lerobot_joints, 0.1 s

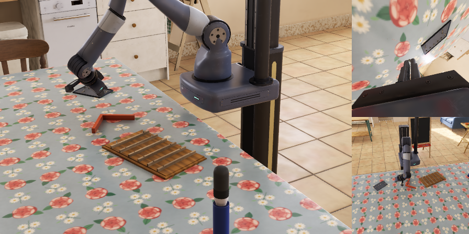R joints 10 61 79 -40 72 -1, 452 -206 65, -45 -55 -71, 37 -83 41, 6. Torso joints 499. Base. Camera 1000 1652 773, -39 -83 -40, -90 44 -3
{"j1.pos": 9.8, "j2.pos": 60.8, "j3.pos": 78.6, "j4.pos": -40.1, "j5.pos": 72.2, "j6.pos": -1.2, "grip.pos": 5, "t1.pos": 499.0, "forward.pos": 0.0, "left.pos": 0.0, "turn_left.pos": 0.0}

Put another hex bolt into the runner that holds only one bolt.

{"j1.pos": 2.8, "j2.pos": 59.6, "j3.pos": 81.2, "j4.pos": -39.6, "j5.pos": 72.4, "j6.pos": 14.0, "grip.pos": 0, "t1.pos": 499.0, "forward.pos": 0.0, "left.pos": 0.0, "turn_left.pos": 0.0}
